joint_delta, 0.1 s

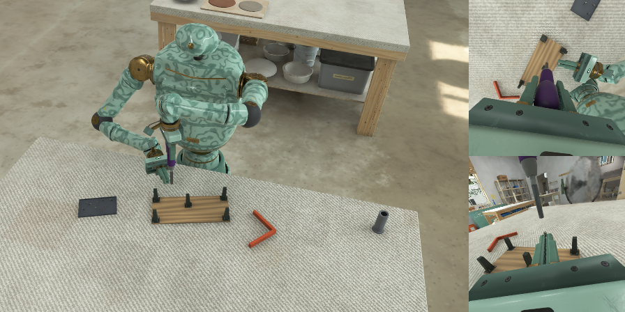R joints 32 37 -66 123 126 40 65, 477 -19 125, 81 59 -4, 59 -81 3, 2. L joints 114 10 -82 77 -126 129 -32, 520 17 309, 0 0 -100, -82 -57 0, 35. Torso joints 256. Base. Camera 1794 445 1441, -76 -12 -65, -21 98 7

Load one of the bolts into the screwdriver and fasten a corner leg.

R521461497477519528480498 L501500500500500501500490 B500500500
